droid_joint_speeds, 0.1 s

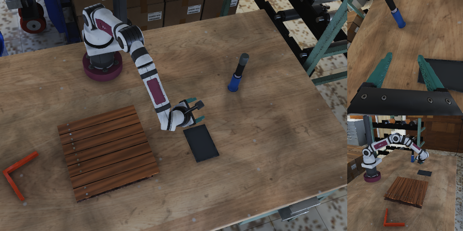R joints -14 58 69 20 96 54, 396 282 126, -42 66 -62, 89 16 -43, 64. Camera 1003 -117 1210, -47 24 -85, 32 94 8

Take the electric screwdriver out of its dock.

[-0.34, 0.07, 0.02, 0.52, -0.01, -0.71, 0.20]
